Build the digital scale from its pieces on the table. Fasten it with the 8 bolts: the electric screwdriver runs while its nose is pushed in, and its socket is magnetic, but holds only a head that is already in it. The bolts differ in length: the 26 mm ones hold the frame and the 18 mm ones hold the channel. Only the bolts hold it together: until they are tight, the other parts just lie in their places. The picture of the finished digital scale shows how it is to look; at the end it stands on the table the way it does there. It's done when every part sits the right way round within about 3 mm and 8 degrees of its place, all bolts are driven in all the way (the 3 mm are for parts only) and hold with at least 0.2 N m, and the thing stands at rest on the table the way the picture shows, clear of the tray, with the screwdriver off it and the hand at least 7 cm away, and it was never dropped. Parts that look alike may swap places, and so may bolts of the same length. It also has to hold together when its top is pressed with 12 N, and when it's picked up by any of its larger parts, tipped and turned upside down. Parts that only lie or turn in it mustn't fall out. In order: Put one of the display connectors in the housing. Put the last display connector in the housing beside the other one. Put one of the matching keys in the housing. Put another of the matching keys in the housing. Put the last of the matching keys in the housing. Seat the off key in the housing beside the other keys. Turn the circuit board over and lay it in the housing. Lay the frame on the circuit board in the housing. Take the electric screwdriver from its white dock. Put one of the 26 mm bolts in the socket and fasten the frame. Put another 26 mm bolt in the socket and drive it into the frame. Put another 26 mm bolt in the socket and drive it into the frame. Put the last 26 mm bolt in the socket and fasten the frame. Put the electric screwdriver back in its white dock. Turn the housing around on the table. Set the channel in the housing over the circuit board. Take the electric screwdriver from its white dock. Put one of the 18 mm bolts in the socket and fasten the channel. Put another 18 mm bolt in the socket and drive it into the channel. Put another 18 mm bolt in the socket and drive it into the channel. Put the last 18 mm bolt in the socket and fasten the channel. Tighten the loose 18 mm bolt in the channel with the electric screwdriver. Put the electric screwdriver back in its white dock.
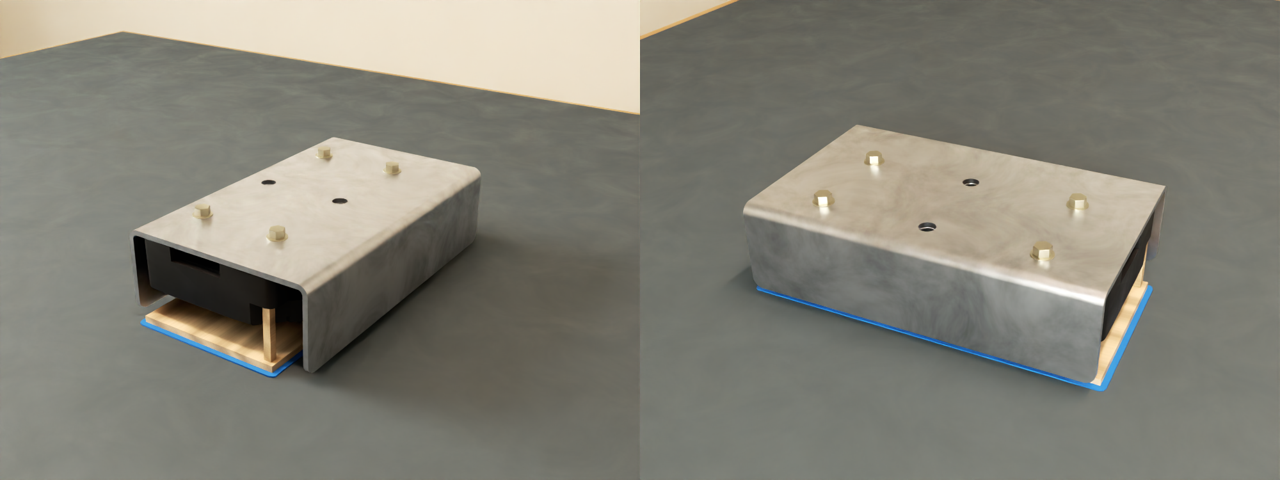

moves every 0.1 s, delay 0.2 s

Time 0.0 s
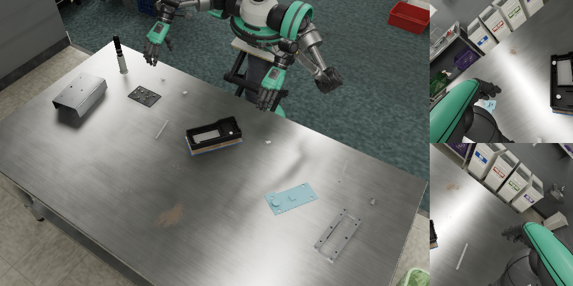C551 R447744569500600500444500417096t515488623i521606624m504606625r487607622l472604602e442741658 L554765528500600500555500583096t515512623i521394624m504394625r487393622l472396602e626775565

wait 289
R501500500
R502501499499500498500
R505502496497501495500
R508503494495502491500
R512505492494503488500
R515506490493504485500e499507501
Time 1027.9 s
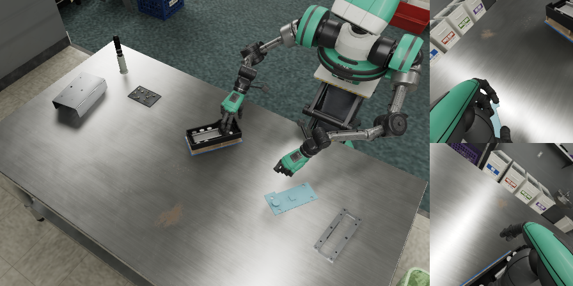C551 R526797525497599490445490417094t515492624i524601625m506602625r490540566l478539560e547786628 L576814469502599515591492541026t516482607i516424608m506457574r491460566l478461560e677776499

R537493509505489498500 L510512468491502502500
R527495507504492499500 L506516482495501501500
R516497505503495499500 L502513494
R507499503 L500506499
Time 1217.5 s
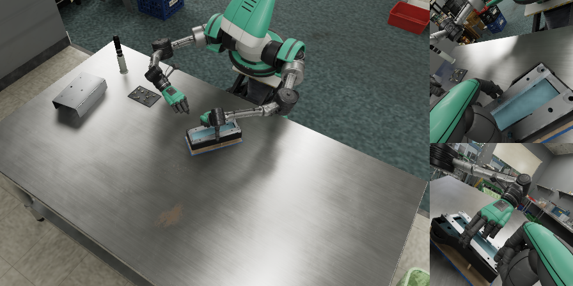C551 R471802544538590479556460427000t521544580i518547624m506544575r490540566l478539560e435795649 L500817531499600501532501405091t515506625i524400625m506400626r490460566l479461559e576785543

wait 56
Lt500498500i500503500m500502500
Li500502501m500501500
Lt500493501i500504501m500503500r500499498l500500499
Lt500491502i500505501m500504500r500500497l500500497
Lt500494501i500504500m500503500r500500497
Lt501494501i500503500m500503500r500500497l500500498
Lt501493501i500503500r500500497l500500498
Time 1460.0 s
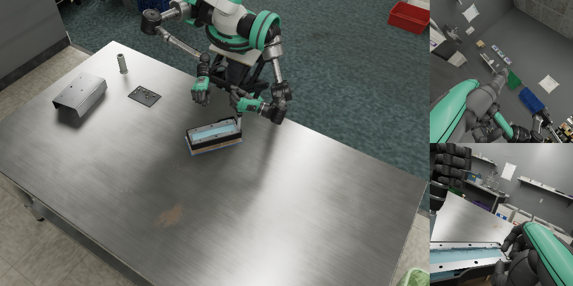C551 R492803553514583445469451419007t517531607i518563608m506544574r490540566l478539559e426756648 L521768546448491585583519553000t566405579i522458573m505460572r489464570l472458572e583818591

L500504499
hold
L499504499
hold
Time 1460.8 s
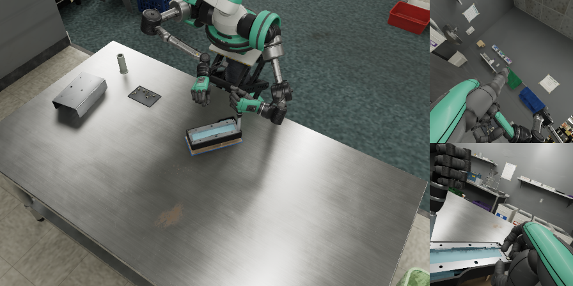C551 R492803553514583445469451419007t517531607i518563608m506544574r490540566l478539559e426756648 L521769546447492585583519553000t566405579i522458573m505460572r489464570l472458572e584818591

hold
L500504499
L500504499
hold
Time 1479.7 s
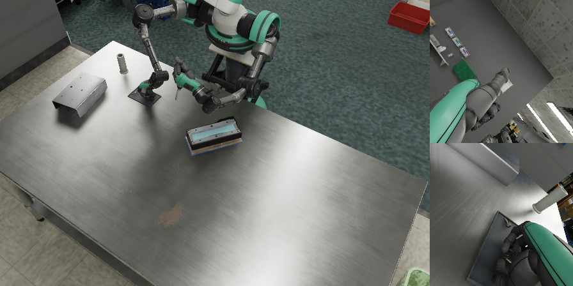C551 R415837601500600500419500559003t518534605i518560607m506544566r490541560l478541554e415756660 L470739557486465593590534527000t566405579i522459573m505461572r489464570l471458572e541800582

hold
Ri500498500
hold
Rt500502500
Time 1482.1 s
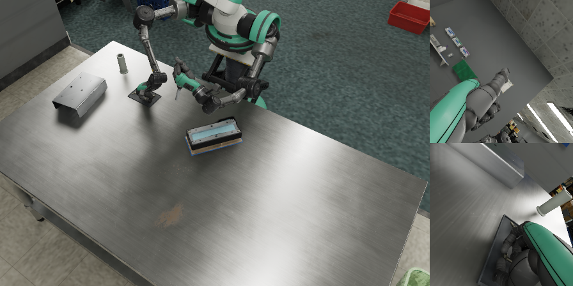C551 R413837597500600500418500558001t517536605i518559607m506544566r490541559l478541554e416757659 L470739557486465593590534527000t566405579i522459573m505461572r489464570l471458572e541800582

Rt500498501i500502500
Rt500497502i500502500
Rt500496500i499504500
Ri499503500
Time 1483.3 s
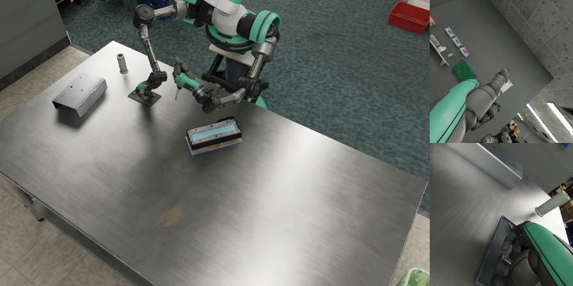C551 R414834598500600500418500558009t517530606i518565608m506543573r490540565l479539559e415755660 L470739557486465593590534527000t566405579i522459573m505461572r489464570l471458572e541800582

R507483511t501513494i502488494l501500497
R505489507t501509497i501493497m500500497r500500497l501501497
Rt499493504i498506505m500500499r500500499l501500500
Rm500500502r500499503l500500503
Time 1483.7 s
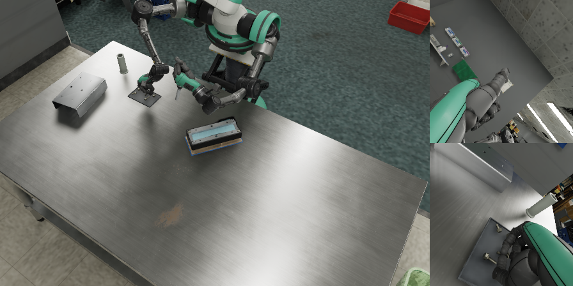C551 R416827602500600499418500558000t518541602i520554603m507543570r490540562l479539556e413752664 L470738557486465593590534527000t566405579i522459573m505461572r489464570l471458572e541800582

hold
Rm500500502r500500502l500500502
Ri500501500m500500502r500501501l500500501
Rm500500502r500501501
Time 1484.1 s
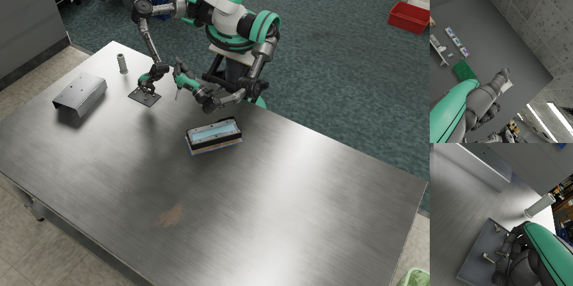C551 R417827602500600500418500558005t517533606i518562608m507543573r490540565l479539559e413752664 L470738557486465593590534527000t566405579i522459573m505461572r489464570l471458572e541800582

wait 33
R499504499501499501500
R498513496502497502500e505503491
R497520495502497502500
R498521497
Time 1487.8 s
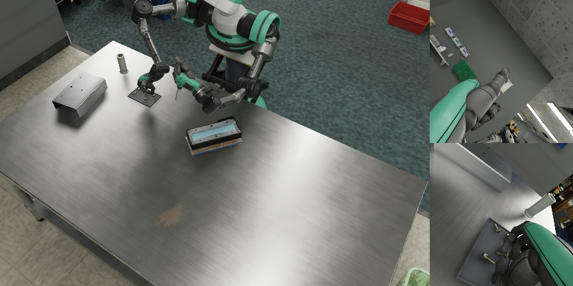C551 R416828602499600501418499557005t517533606i518562608m507543574r490540566l479539559e415753662 L470738557486465593590534527000t566405579i522459573m505461572r489464570l471458572e541800582

R499516499500499501500
hold
hold
R501499501
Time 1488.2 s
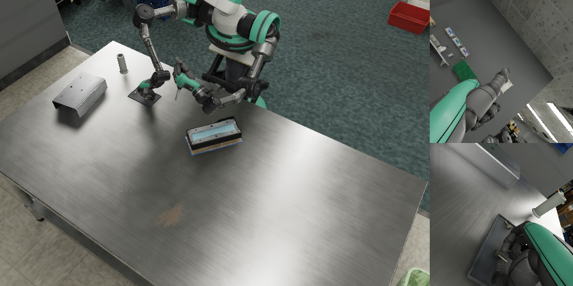C551 R415836600497600502416496554005t517533606i518562608m507543574r490540566l479539559e415756659 L470739557486465593590534527000t566405579i522459573m505461572r489464570l471458572e541800582

hold
hold
hold
hold
hold
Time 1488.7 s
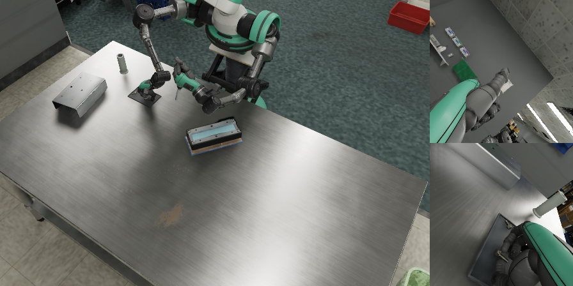C551 R415836600497600502416496554005t517533606i518562608m507543574r490540566l479539559e415756660 L470739557486465593590534527000t566405579i522459573m505461572r489464570l471458572e541800582

R500500500
R500501501
R500502502
hold
R500502501
R500502500
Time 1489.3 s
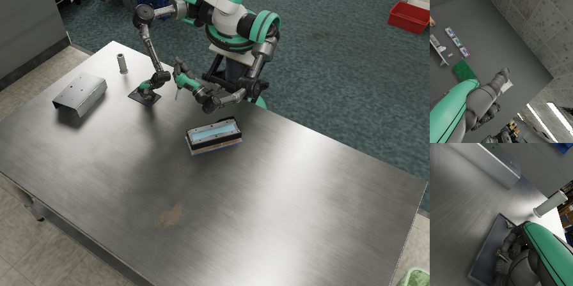C551 R415837601497600502416496554005t517533606i518562608m507543574r490540566l479539559e415756660 L470739557486465593590534527000t566405579i522459573m505461572r489464570l471458572e541800582

R500499500
hold
hold
hold
hold
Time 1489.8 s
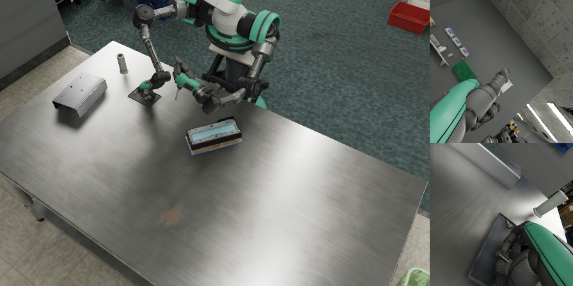C551 R415837601497600502416496554005t517533606i518562608m507543574r490540566l479539559e415756660 L470739557486465593590534527000t566405579i522459573m505461572r489464570l471458572e541800582

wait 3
R500500501
R500502500t500502500i500497499
R500503500t501506498i501494497m500500497r500500497l500500498
R501503500t502511495i502490495
R500503501t502514493i503487493m500500497r500500497l501500497
Rt501508497i501493497m500500497r500500497
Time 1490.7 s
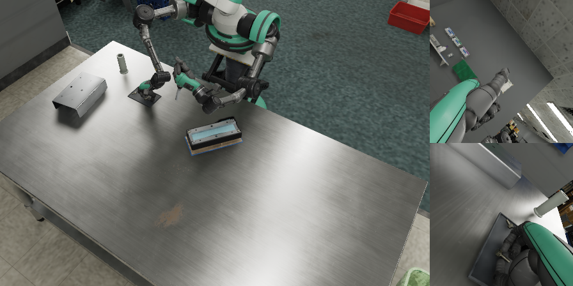C551 R415838601497600502416496554000t518536604i519558606m507543572r490540564l478539558e415757659 L470738557486465593590534527000t566405579i522459573m505461572r489464570l471458572e541800582

Rt501505499i500495499m500500497l501501498
Rt501507497i499493497m500500497r500500497l501501498
Rt502510494i501490495m500500497l500500498
Rt502511494m500500497r500501497l500500498
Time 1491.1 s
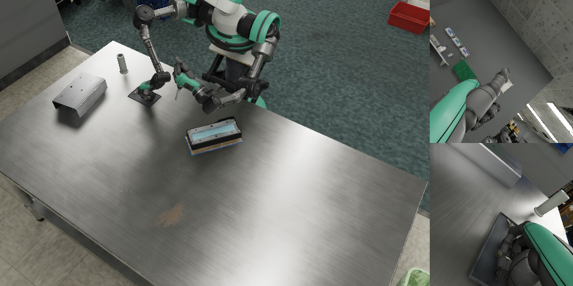C551 R415838601497600502416496554000t518540604i520555605m507543568r490540561l479540555e415757659 L470738557486465593590534527000t566405579i522459573m505461572r489464570l471458572e541800582

Rt502512494i501488494m500500497l500500498
Rr500501498l500501498
Ri500488494m500501498r500501498
Rl500501499
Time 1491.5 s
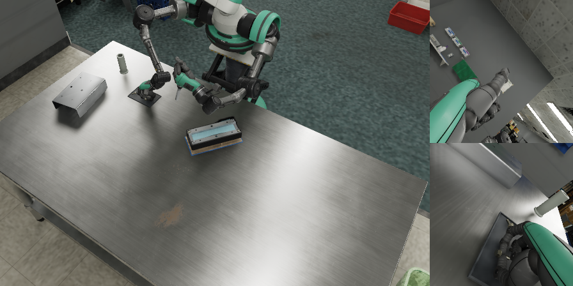C551 R415838601497600502416496554000t518541603i521555605m507543565r490541558l479540553e415757659 L470738557486465593590534527000t566405579i522459573m505461572r489464570l471458572e541800582

Rt503512494m500501499r499501499l500501499
Rr499501499
hold
hold
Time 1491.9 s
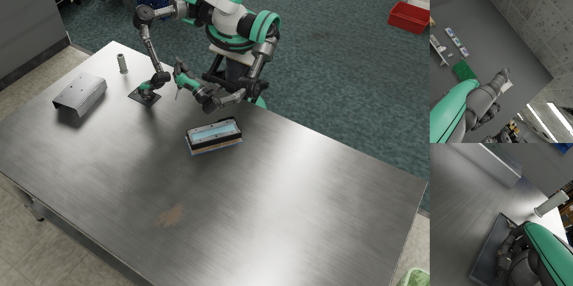C551 R415838600497600502416496554000t517541604i519554605m507545563r490542556l478542551e415757659 L470738557486465593590534527000t566405579i522459573m505461572r489464570l471458572e541800582

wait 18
Rt504512494
hold
hold
hold
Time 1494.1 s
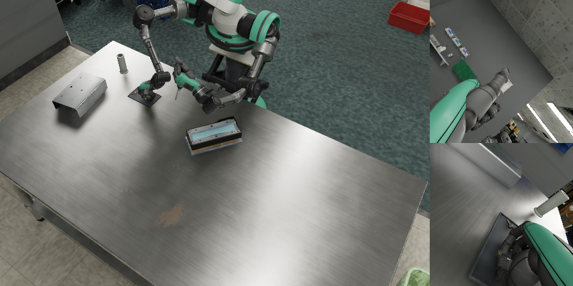C551 R415838601497600502416496554000t518540604i519554605m507545563r490543556l478542551e415757659 L470738557486465593590534527000t566405579i522459573m505461572r489464570l471458572e541800582

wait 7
Ri502488493
R500497500
R501489500 L501499500
R503481497498499499500t503513494i502486492
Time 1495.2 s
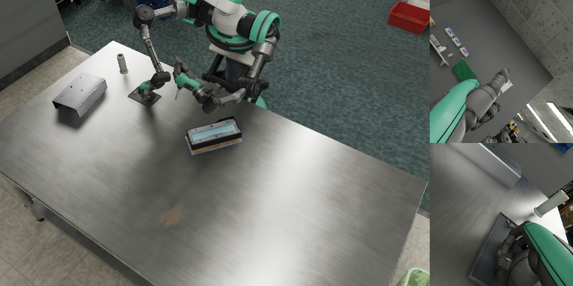C551 R415837601497600502416496554000t518541604i520554606m507545563r490543556l478542551e415757660 L470739557486465593590534527000t566405579i522459573m505461572r489464570l471458572e541800582

R507478493496497498500t502513493i502486491 L502498500
R513478485493493495500t502513493
R521479474488489491500t502514492i503486491 L502499500
R527481466484486489500e499492505 L502500500499499500500
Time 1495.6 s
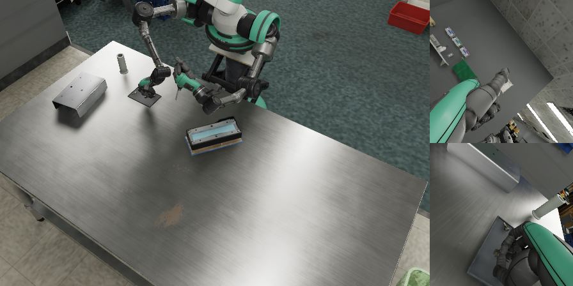C551 R418829597501600496413503550000t519542605i520553606m507545563r490543556l478542551e415753662 L470738556486465593590534527000t566405579i522459573m505461572r489464570l471458572e541800582

R528482464482484488500 L502500500
R529482464482483488500 L502499500
R528484465481483488500t502515491 L502499499
R526484467481483487500i503485489e494504508
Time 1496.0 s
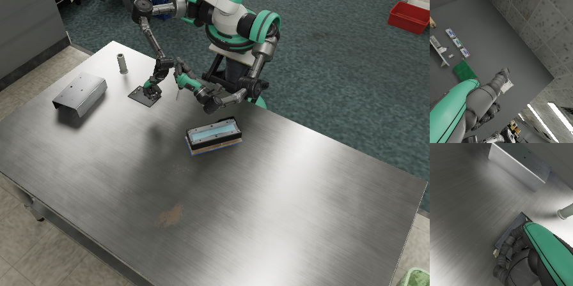C551 R432821581522594475407528525000t519542605i519553607m507545563r490543556l478542551e414751664 L471738556485466593590534527000t566405579i522459573m505461572r489464570l471458572e542800582

R524485469481483487500 L501499500
R522486472480483487500 L502499500499499501500
R520488476480483487500t502512493i503487491 L502498499
R519489479480483487500t501509495i502489493m500500501r500500501 L502499499
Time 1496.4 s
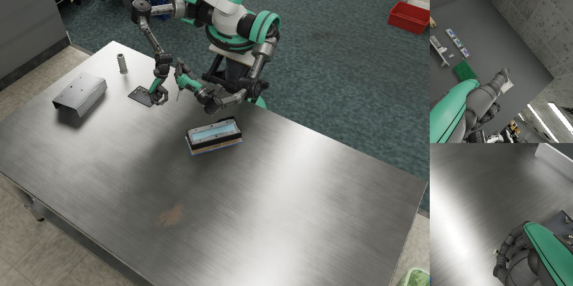C551 R443814566547578459413548491000t519542605i520553607m507545563r490543556l478542551e411755667 L472738556485466593590535528000t566405579i522459573m505461572r489464570l471458572e542801582

R518490481481483487500t501506497i502492495m500500502r500500502l501499501e493517510
R516492483481483487500t500503499i501495497m500500503r500499503l501499502 L502499500
R515494486480483487500t500502499i499496497m500499504r500499503l501499503 L502499500499500500500
R513496490481483487500m500499504r500499503l500499503
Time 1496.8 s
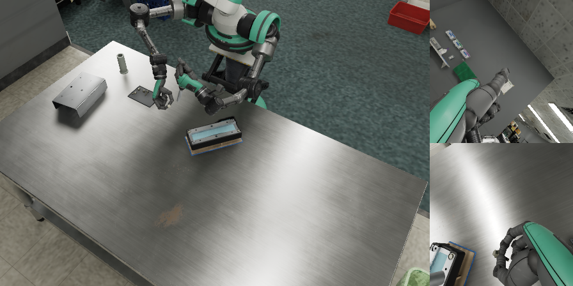C551 R453808557572554457430556455000t519542606i523553608m507545565r490542558l478541552e408762670 L472738555484466593589535528000t566405579i522459573m505461572r489464570l471458572e542800581

R512496491481483487500r500499503 L500499500
R511496492480483487500t501504498m500500502l500500502 L501499500
R511495492481483487500 L501499500
R510490493485487489500t501505498i501495497l501500500 L502499500
